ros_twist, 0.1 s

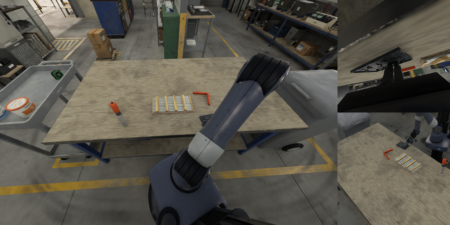R 296 -318 18, 65 -41 -64, 53 85 0, 6. Base. Camera 8 121 688, 55 -25 -80, -42 -91 0

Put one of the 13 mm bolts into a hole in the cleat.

twist: {linear: {x: 0.005, y: 0.006, z: 0.069}, angular: {x: 0.00, y: 0.00, z: 0.00}}
gripper: {position: 0.000}
cmd_vel: {linear: {x: 0.000, y: 0.000}, angular: {z: 0.00}}
